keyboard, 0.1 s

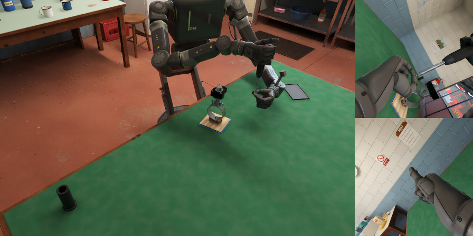R 409 457 987, 100 -5 9, 8 -6 -99, 0, tips 66 95 80, 22 38 67, 5 35 62, -11 34 63, -29 46 73. L 345 685 979, -95 -23 -21, -21 -1 98, 0, tips 18 -40 106, 19 -53 108, 6 -44 68, -10 -41 60, -22 -40 55. Base. Camera 835, 0 64 77, 100 0 0

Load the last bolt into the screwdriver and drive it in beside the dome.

R> f1
